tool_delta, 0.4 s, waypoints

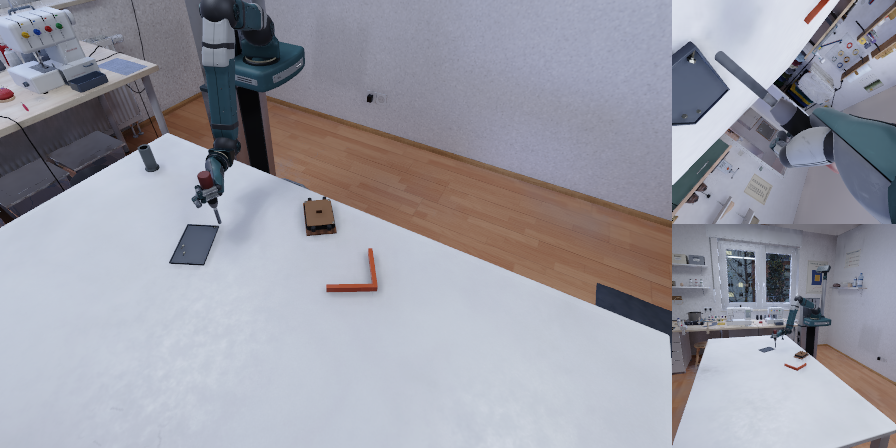R -377 629 705, -68 3 -73, 73 -5 -69, 0, tips 35 65 102, 20 40 65, 5 40 64. Base. Camera 780, 1 71 70, 100 -2 0

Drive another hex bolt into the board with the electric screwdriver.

R500493509502499501500t500501500i501509494m500505497 B500500500
